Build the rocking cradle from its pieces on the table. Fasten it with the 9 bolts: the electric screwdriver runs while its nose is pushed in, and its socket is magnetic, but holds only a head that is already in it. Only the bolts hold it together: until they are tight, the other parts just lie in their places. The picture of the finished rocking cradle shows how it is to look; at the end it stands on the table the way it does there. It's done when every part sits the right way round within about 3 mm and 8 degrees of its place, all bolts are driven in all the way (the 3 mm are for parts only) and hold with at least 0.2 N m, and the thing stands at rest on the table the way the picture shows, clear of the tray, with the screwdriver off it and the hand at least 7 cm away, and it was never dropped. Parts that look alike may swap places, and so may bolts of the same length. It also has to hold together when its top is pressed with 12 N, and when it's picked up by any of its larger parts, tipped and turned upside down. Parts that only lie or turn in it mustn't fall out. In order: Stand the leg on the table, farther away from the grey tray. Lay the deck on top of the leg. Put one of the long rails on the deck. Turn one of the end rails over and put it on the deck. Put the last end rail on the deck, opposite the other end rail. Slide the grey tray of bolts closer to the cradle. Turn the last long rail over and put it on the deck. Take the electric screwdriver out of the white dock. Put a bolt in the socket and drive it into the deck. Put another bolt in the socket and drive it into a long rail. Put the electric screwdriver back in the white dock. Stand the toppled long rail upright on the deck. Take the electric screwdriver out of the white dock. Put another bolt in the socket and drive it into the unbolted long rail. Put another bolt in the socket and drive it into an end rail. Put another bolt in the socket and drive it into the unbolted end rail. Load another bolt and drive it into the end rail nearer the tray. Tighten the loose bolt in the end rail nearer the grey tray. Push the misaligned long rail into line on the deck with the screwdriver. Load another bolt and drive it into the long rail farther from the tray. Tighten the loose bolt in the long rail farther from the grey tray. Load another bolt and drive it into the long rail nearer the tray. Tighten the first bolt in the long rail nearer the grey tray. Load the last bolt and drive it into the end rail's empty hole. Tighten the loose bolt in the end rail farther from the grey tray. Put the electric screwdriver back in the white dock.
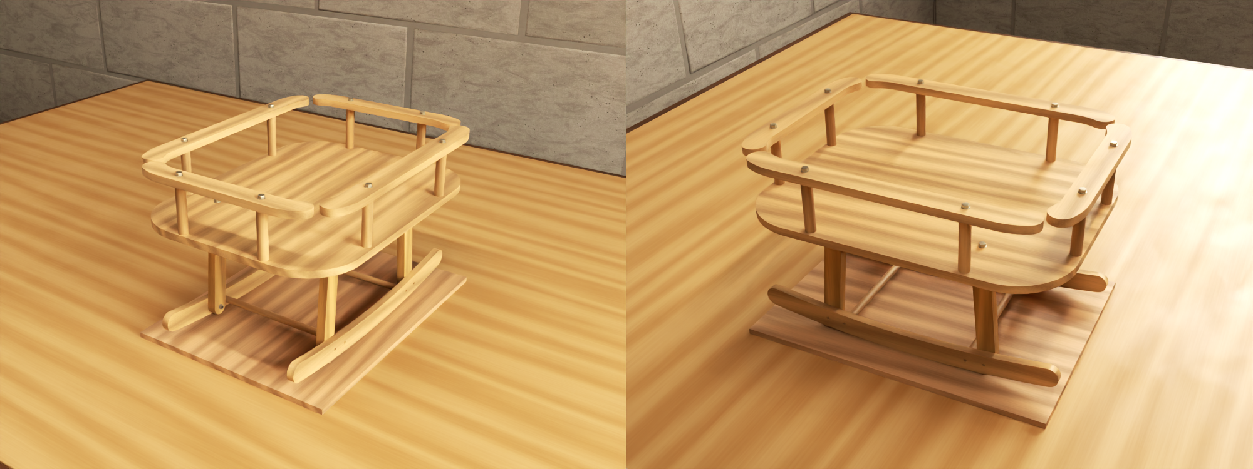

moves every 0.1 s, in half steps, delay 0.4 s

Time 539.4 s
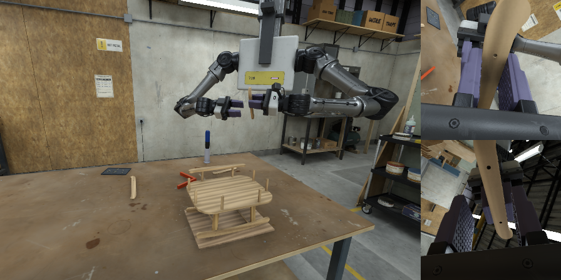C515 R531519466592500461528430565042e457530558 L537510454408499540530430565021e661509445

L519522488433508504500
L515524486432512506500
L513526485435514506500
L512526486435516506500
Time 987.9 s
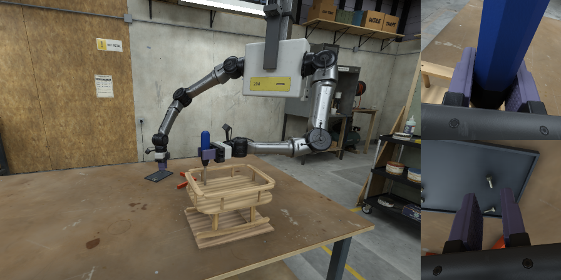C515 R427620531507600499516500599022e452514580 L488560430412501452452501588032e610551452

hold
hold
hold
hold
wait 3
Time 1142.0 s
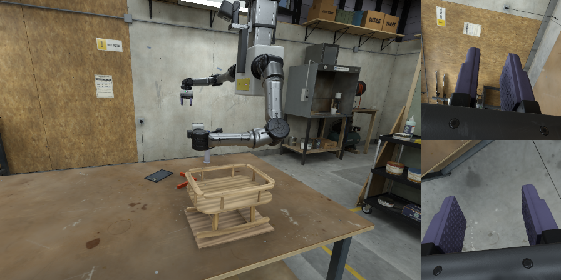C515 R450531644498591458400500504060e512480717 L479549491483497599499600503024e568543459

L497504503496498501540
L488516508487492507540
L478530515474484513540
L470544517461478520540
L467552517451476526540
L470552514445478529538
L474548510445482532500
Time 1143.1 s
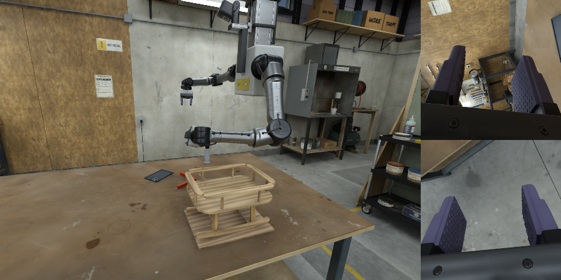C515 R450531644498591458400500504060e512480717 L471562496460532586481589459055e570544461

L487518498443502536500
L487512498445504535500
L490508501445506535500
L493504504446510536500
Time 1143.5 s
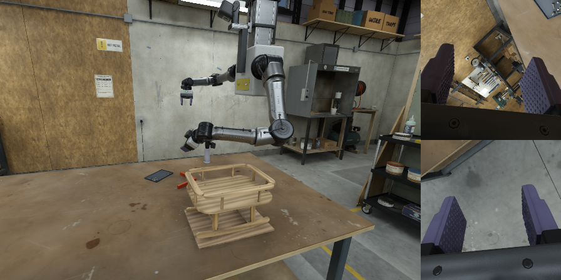C515 R450531644498591458400500504060e512480717 L467569496445551566464557426070e574544461

L493500507446514536500
L493500510445514535500
L497498514448516535500
L499496520448518535500
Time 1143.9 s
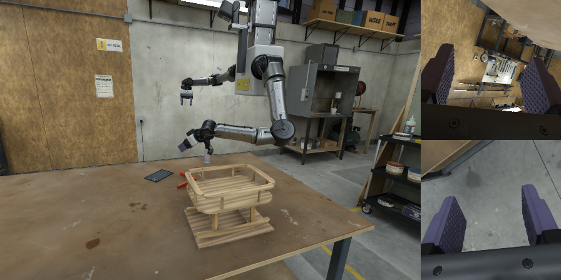C515 R450531644498591458400500504060e512480717 L464572496432558545452511413070e576544461

L501494521448520535500
L502494528448520535500
L506494533448522535500
L507494537449524533500
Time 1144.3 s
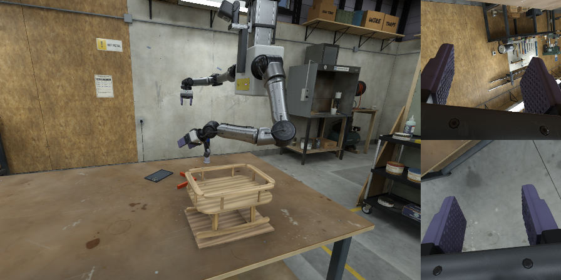C515 R450531644498591458400500504060e512480717 L463572499422554531445464425070e578546463

L507496540450524535500
L511498547450524535500
L515500554450526535500
L516500559450526535500
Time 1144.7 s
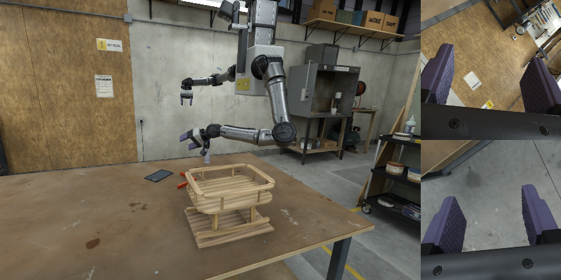C515 R450531644498591458400500504060e512480717 L464570505413543526450426456070e581548466

L519502562452526536500
L524504565452528536500
L528508566452528536500
L531512566453528538500
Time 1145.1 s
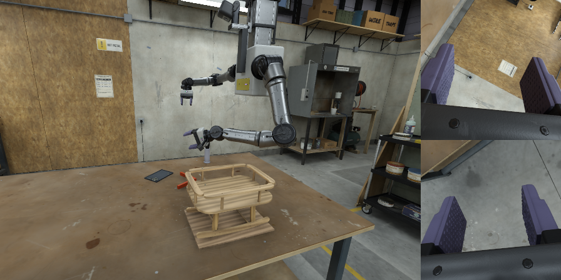C515 R450531644498591458400500504060e512480717 L467570516409530529468405497070e583549470

L537516572455528536500
L541522574455528536500
L539526572454528539500
L539530572456528541500
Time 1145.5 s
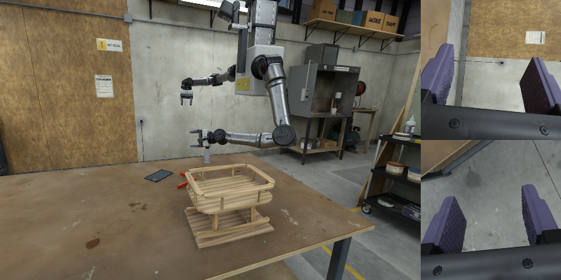C515 R450531643498591458400500504060e512480717 L472571530410517539498407536070e586552475

L542532575459528541500
L546534577459530541500e510512540
L551534576460530542500
L552534572461528544500
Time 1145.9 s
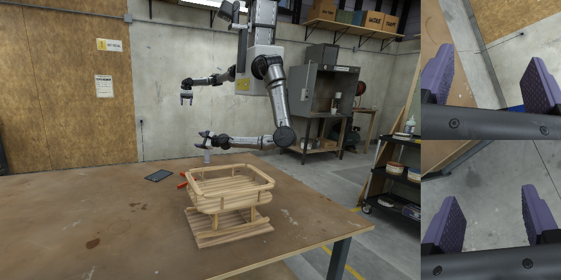C515 R450531643498591458400500504060e512480717 L481576546416508554533428562070e589554482

L559536573463528542500
L554532567467526538500e505504526
L541526547476520530500
L524518526485514519500
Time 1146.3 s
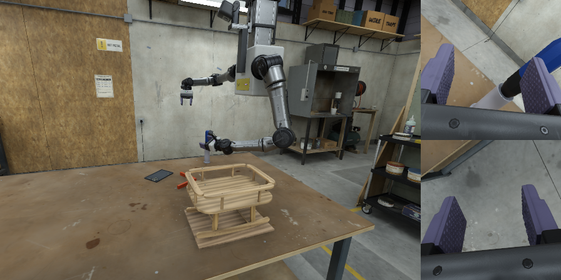C515 R450531643498591458400499504060e512480717 L491583562428502569564464568070e592557493

L511508512
L503502503499502501500
hold
hold
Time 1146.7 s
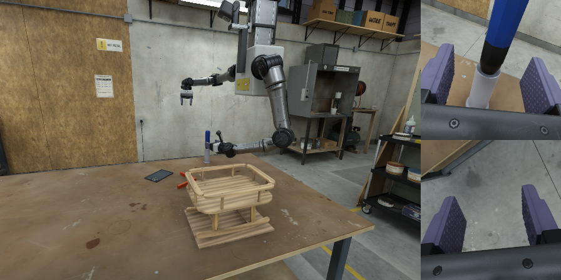C515 R450531644498591458400499504060e512480717 L501590574440500580580497560070e594558500

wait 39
L494500505
L484502518
L473502533
L469500543
L467498544
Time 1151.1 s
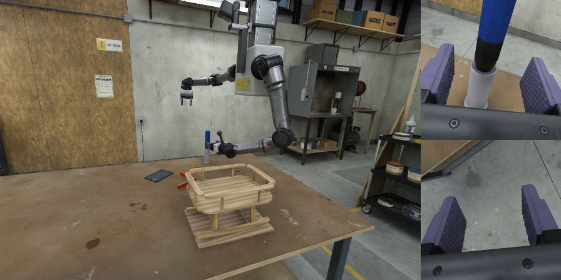C515 R450531644498591458400500504060e512480717 L502590575442501581581500558070e594559500

L472498537
L476496530
L483498523
L488500514
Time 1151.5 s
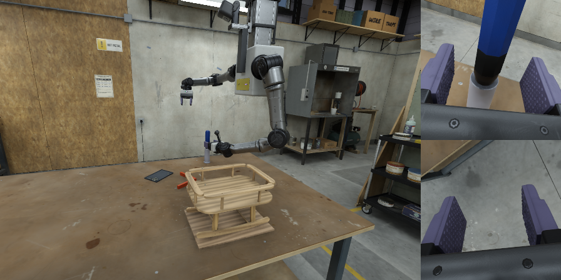C515 R450531644498591458400499504060e512480717 L497591581442500581581500558070e589560505

L495502507
hold
L500500500
L500500500500500500460
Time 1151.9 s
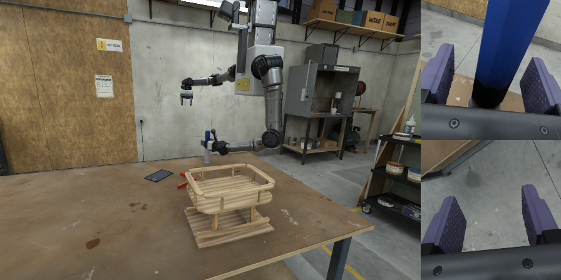C515 R450531644498591458400499504060e512480717 L492590588442500581581500558070e583562509

L500500500500500500460
L500500500500500500460
hold
L500500500500500500460
hold
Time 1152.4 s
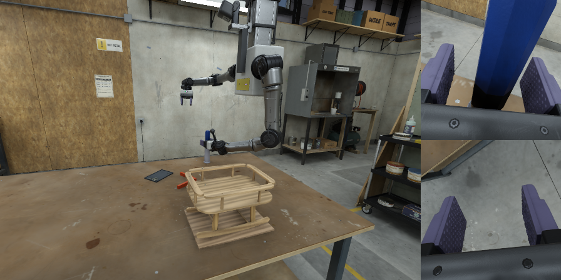C515 R450531644498591458400499504060e512480717 L491590589442501581581500558070e582562510

hold
hold
hold
hold
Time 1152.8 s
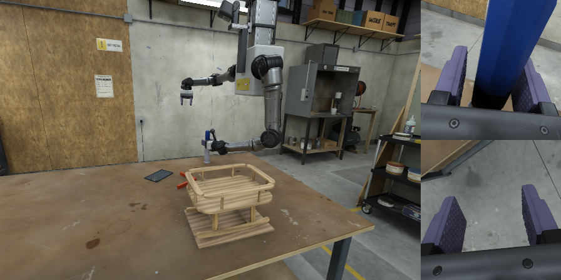C515 R450531644498591458400500504060e512480717 L491590589442501581581500558047e582562510

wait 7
L499496496
L500482494
L500466494
L500452497
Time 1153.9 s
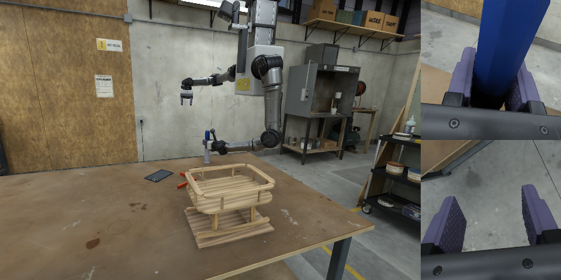C515 R450531644498591458400500504060e512480717 L491590589442501581581499558032e582562510

L497440500
L493424501
L492412500
L496408501
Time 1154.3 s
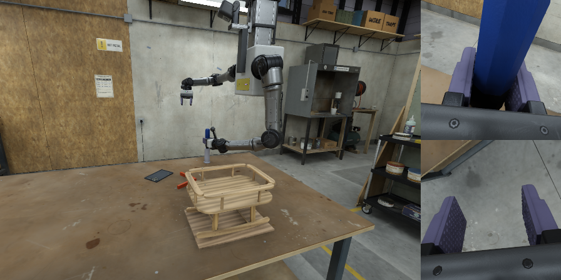C515 R450531643498591458400500504060e512480717 L491587589442501581581499558032e582562507

L500414500e391464408
L504434502
L506458503
L504480504
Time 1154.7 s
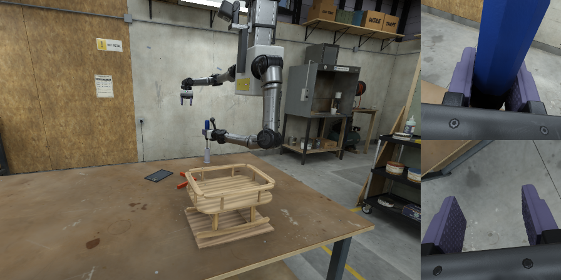C515 R450531644498591458400500504060e512480717 L490569589442501581581500558032e574560494

hold
hold
hold
hold
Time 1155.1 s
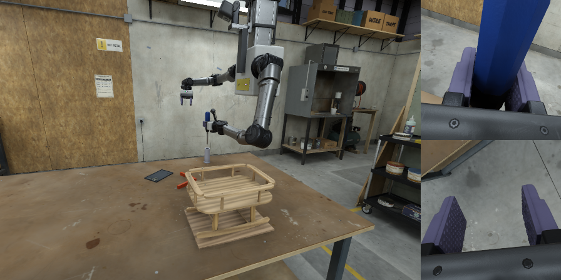C515 R450531644498591458400500504060e512480717 L491557589442501581581500558032e556553479

B500501502
B500504509
B499508521
B498513533
B498517544
B499521554
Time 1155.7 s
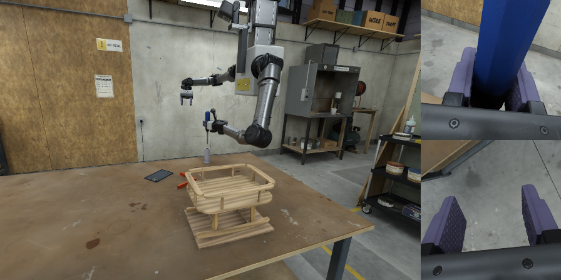C515 R450531643498591458400500504060e512480717 L491557589442501581581500558032e555553479

B500525562
B500528568
B501531573
B504532577
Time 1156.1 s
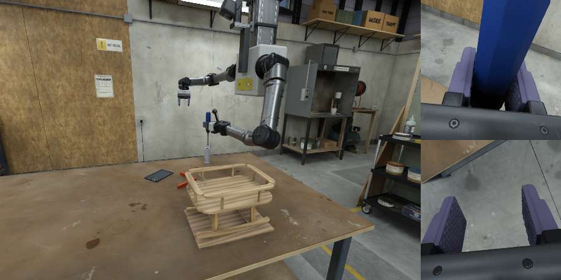C515 R447531631501591458400500497060e501480707 L492557580436501577577500564032e566553473

L499498499 B506532579
B507531579
B509530576
B511528572
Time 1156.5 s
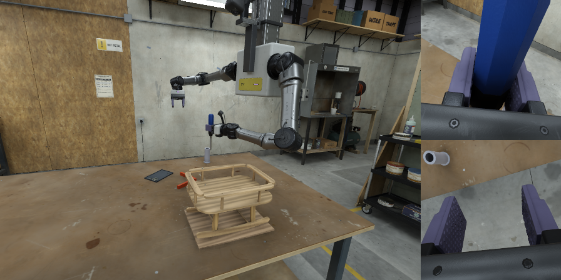C515 R442531596509591459403500478060e479481679 L495557554423501563563500577032e590553463

B511525567
B510521559
B510517550
B508513541
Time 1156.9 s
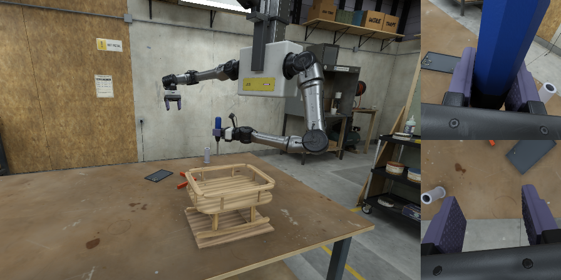C515 R443531545519591463412500453060e459481640 L506557519409501541541500591032e616553456

B506510530
B504506518
hold
hold
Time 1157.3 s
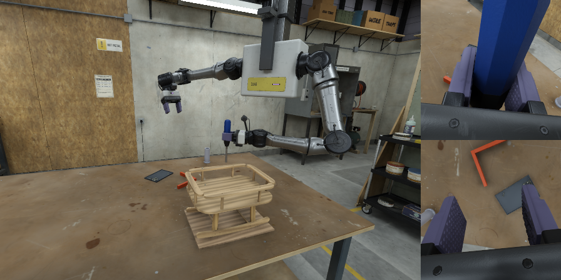C515 R449531511526591467422500438060e447481607 L515557496403501524524500597032e636553454

hold
hold
hold
hold
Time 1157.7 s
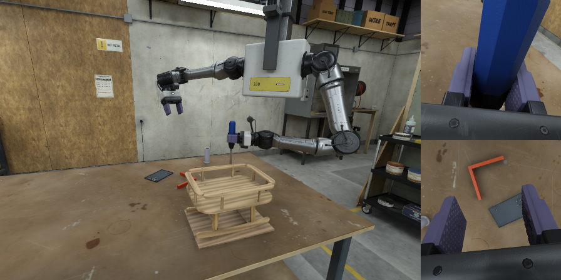C515 R452531499528591469426500433060e445481595 L519557488402501518518500598032e642553455

hold
hold
hold
hold
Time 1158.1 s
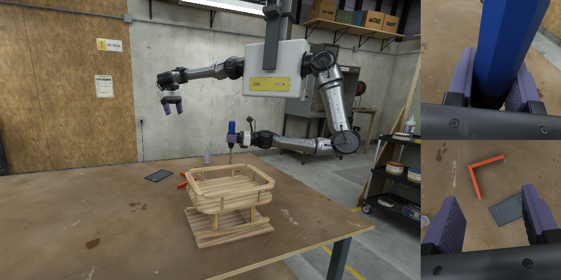C515 R452531500528591469426499433060e445480595 L519557489402501518518500598032e642553455

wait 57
R500500500500500500497
R499494501500490506496
R497486503500478511508
R493492510499462517500
R488508516499446523500
R486528523500438524500
R488544528503436524500
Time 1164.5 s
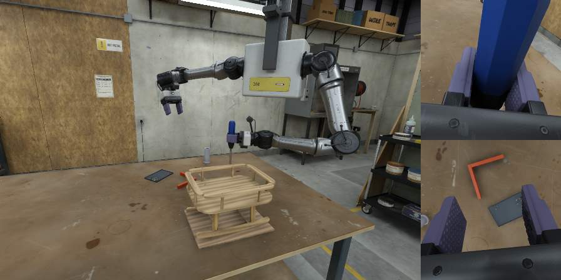C515 R452530500527591469427498431060e445480595 L519557489402501518518500598032e642553455

R485556530505434523497
R483566529503434521500
R483572529505434517500
R483576529506432516508
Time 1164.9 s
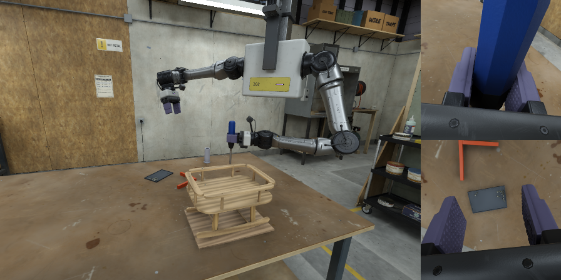C515 R450531502523594476452490413060e444481594 L519557489402501518518500598032e642553455

R482580530508432514497
R480588532509432513500
R480592532509432510500
R482592530511432509496
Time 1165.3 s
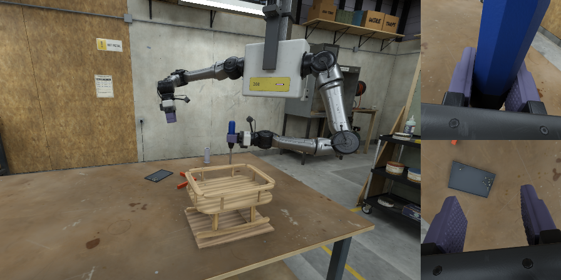C515 R447545509515598490508489401055e445485594 L519557489402501518518500598032e642553455

R483594532514432506508
R486596529514432503497
R485594528515434502500
R482594528517434501500
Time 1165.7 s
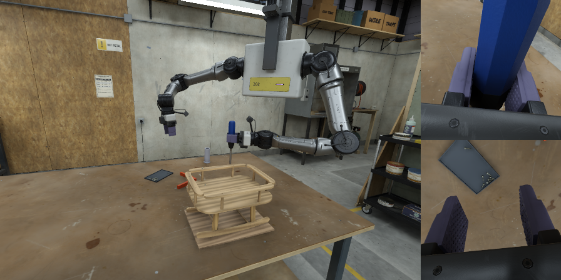C515 R443564516508600503556498417055e446492592 L519557489402501518518500598032e642553455

R483596529517434498500
R487596531519434497500
R488594528520436495497e511544462
R488592522520438492500
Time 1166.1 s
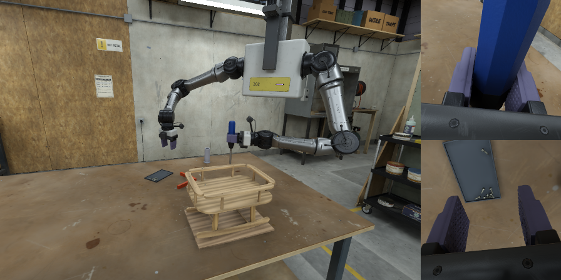C515 R439585523500599516589507455053e447502587 L519557489402501518518500598032e642553455

R488574514517446492497
R493554507514460495500
R497530503509478498497
hold
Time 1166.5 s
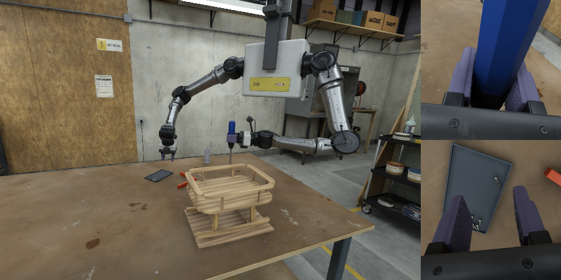C515 R436606530493596528600507503045e450513580 L519557489402501518518500598032e642553455

R497500500500500500497
hold
R500500500500500500497
R501500499
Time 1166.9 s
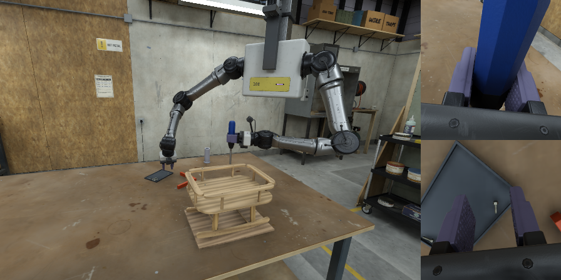C515 R434618532487593535594500534039e453520573 L519557489402501518518500598032e642553455

R500500500500500500497
hold
hold
hold
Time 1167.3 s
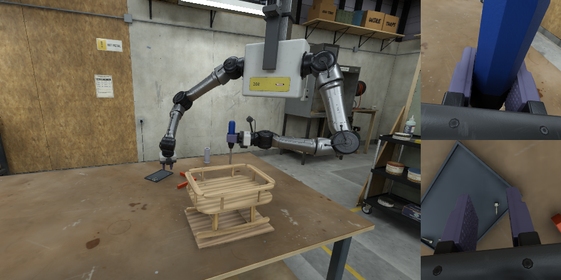C515 R434618532487593535594500534033e453520573 L519557489402501518518500598032e642553455

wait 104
R501504501500500500497
R501514504500500500508
R501520507
R500522508
R498520507
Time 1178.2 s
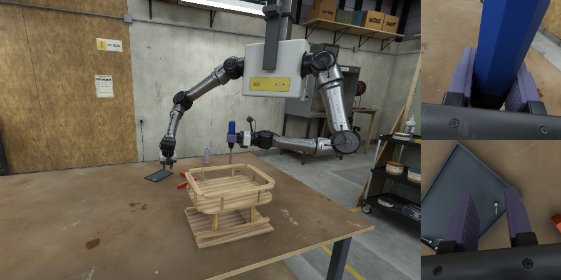C515 R434618532487593535594500534030e453520573 L519557489402501518518500598032e642553455

R501516504500500500497
R503512500
R501512499
R500510497500500500508
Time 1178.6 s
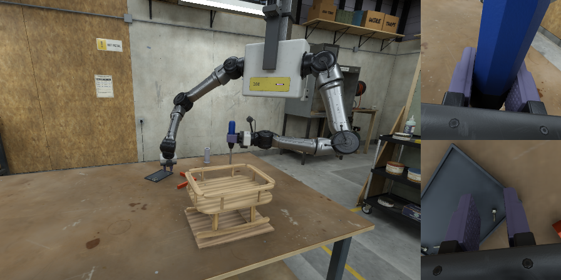C515 R434622533487593535594500534028e454522573 L519557489402501518518500598032e642553455

R497508497499500501497
hold
hold
R499506499500500503508
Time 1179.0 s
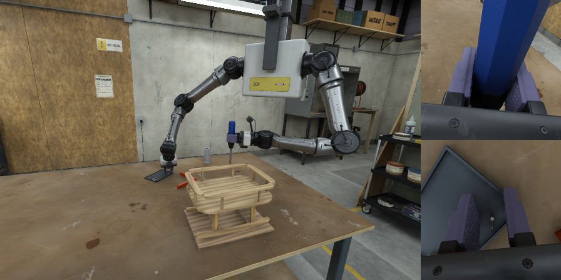C515 R435625534488593536594499534026e455524572 L519557489402501518518500598032e642553455

R494506497498500504497
hold
hold
R497506497
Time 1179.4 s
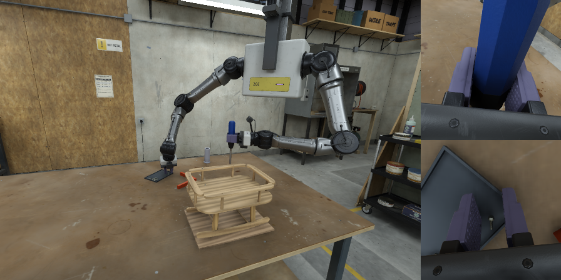C515 R435625534489593535594498534025e455524572 L519557489402501518518500598032e642553455

R494506497498500504497
hold
R493506495498502504497
hold
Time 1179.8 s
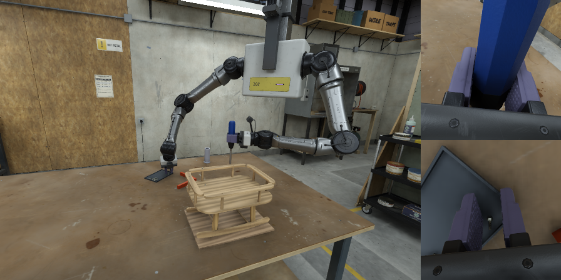C515 R435625534489593536594498534021e455524572 L519557489402501518518500598032e642553455

R490506495
R490506495498500504500
hold
hold
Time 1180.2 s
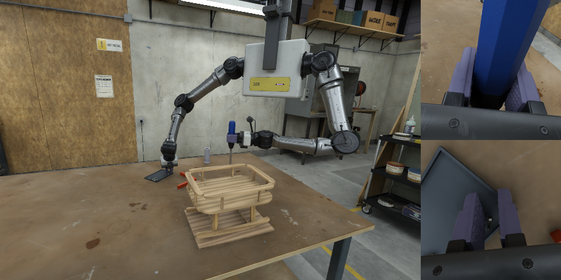C515 R436625534489593536594498534017e455524572 L519557489402501518518500598032e642553455

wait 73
R490500495
R490494495
R490490495498502504497
R494488497
R500492500
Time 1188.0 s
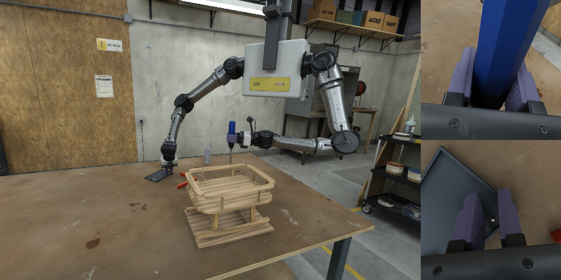C515 R436625534489593536594498535018e455524572 L519557489402501518518500598032e642553455

hold
hold
hold
hold
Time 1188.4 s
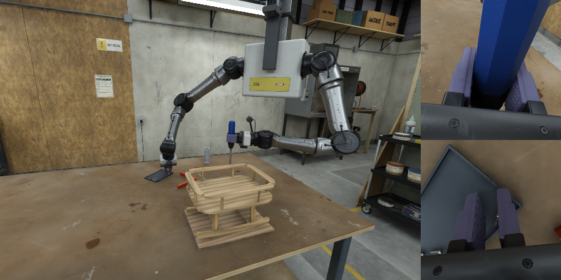C515 R434623533488593535594499534016e454523572 L519557489402501518518500598032e642553454

hold
R500500500500500500503
hold
hold
R500500500500500500497
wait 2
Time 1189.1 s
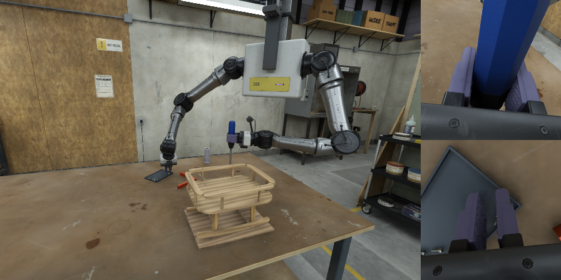C515 R434623533488593535594500534014e454522573 L519557489402501518518500598032e642553455

hold
hold
hold
hold
